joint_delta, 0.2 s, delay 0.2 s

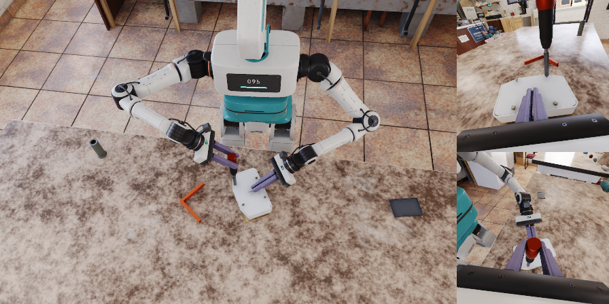R joints 92 55 -86 114 -58 57 -41, 407 -54 1021, -3 72 -69, 100 3 -1, 34. L joints 23 48 -52 120 -119 35 -16, 422 23 833, 36 -77 -52, -91 -42 0, 4. Torso joints 339. Base. Camera 1091 85 2176, -53 -12 -84, -11 99 -7

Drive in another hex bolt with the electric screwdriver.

R493499495500493495496490 L502498498496499506501503 B500500500
